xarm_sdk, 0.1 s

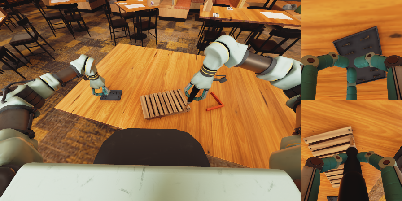R 437 -214 178, 0 5 -100, -87 50 2, 22, tips 0 -18 146, 17 9 146, -18 10 147. L 548 342 44, -1 0 -100, 98 19 -1, 12, tips 0 14 132, 12 -7 133, -12 -7 132. Base. Camera 99 2 593, 58 1 -81, 2 -100 0
right.set_servo_cartesian([437.0, -213.7, 177.6, 178.8, 2.3, -119.9])
right.set_gripper_position(134)
right.move_thumb(0.0, -17.5, 145.7)
right.move_index(16.6, 9.5, 146.4)
right.move_middle(-18.4, 9.7, 146.6)
left.set_servo_cartesian([548.2, 342.0, 44.3, -179.7, 0.2, 101.1])
left.set_gripper_position(71)
left.move_thumb(0.0, 13.8, 132.5)
left.move_index(12.2, -6.7, 132.6)
left.move_middle(-12.1, -7.3, 132.4)
base.move(0.0, 0.0, 0.0)

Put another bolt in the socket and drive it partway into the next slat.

right.set_servo_cartesian([436.1, -211.6, 177.4, 178.7, 2.4, -119.9])
right.set_gripper_position(46)
right.move_thumb(0.0, 0.4, 135.9)
right.move_index(-10.4, -3.5, 129.4)
right.move_middle(10.4, -4.3, 127.7)
left.move_thumb(0.0, 13.7, 132.6)
left.move_index(11.8, -6.7, 132.7)
left.move_middle(-11.9, -6.8, 132.4)
base.move(0.0, 0.2, 0.0)
